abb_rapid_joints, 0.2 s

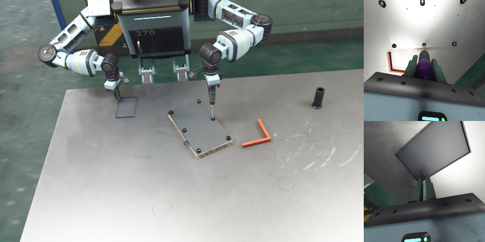R joints 71 57 -76 139 -124 91 10, 295 -220 36, 0 0 -100, 93 -37 0, 9. L joints 111 48 -83 103 -92 95 -25, 504 246 194, 0 1 -100, -99 -17 0, 34. Torso joints 419. Base. Camera 1749 168 1287, -70 -4 -71, 2 100 -8
T_ROB_R: MoveAbsJ [70.8,57.3,-76.2,139.5,-123.5,91.4,10.5], vmax, fine, tool0;
T_ROB_R: g_MoveTo 8.6;
T_ROB_L: MoveAbsJ [111.4,47.8,-82.9,103.3,-91.7,95.3,-25.3], vmax, fine, tool0;
T_ROB_L: g_MoveTo 34.2;
Set_torso [418.7];
Set_base [0.0,0.0,0.0];

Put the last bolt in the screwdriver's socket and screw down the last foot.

T_ROB_R: g_MoveTo 9.3;
T_ROB_L: MoveAbsJ [111.4,47.9,-82.8,102.9,-91.7,95.2,-25.6], vmax, fine, tool0;
T_ROB_L: g_MoveTo 0.3;
